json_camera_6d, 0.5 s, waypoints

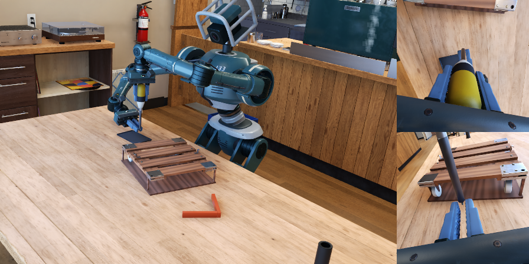R -271 -15 1957, 62 56 -54, -73 18 -65, 10. L -251 -148 1897, -8 93 37, -93 6 -35, 35. Base. Camera 803, 8 -93 -36
{"right": {"position": [-0.271, -0.015, 1.957], "rotation": [0.269, -0.807, -0.526, -0.734, 0.181, -0.655], "gripper": 0.010}, "left": {"position": [-0.251, -0.148, 1.897], "rotation": [0.345, 0.375, -0.860, -0.935, 0.058, -0.350], "gripper": 0.035}, "base": [0.000, 0.000, 0.000]}

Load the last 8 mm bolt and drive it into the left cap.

{"right": {"position": [-0.290, -0.034, 1.975], "rotation": [0.268, -0.808, -0.524, -0.734, 0.181, -0.654], "gripper": 0.010}, "left": {"position": [-0.241, -0.141, 1.867], "rotation": [0.405, 0.371, -0.836, -0.911, 0.083, -0.404], "gripper": 0.000}, "base": [0.000, 0.000, 0.000]}
